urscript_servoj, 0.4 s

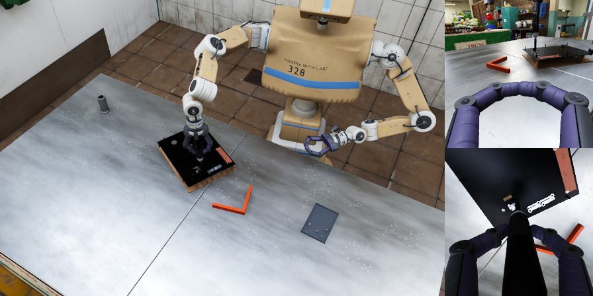R joints 112 24 -129 50 -76 36 6, 514 -363 165, 2 6 -100, -31 95 5, 22, tips 0 -19 145, 0 20 146. L joints 30 45 -93 117 32 -1 122, 341 37 106, 57 -82 -3, -82 -57 0, 0, tips 0 6 130, 0 -4 130. Torso joints 445. Base. Camera 1410 -16 1270, -64 -18 -75, -27 96 0
servoj([1.9612, 0.4110, -2.2520, 0.8658, -1.3273, 0.6317, 0.1088]) # right
rq_move(210) # right
set_thumb([0.000, -0.019, 0.145]) # right
set_index([0.000, 0.020, 0.146]) # right
servoj([0.5318, 0.7883, -1.6298, 2.0408, 0.5596, -0.0105, 2.1289]) # left
rq_move(255) # left
set_thumb([0.000, 0.006, 0.130]) # left
set_index([0.000, -0.004, 0.130]) # left
set_torso([0.445])
set_base([0.000, 0.000, 0.0000])

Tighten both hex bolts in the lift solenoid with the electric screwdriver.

servoj([1.9416, 0.2898, -2.3733, 0.7291, -1.3535, 0.7526, 0.0604]) # right
rq_move(240) # right
set_thumb([0.000, 0.010, 0.131]) # right
set_index([0.000, -0.021, 0.122]) # right
servoj([0.5249, 0.7850, -1.6325, 2.0313, 0.5641, -0.0013, 2.1245]) # left
set_thumb([0.000, 0.001, 0.127]) # left
set_index([0.000, 0.003, 0.126]) # left
set_torso([0.448])
set_base([0.000, 0.000, 0.0004])
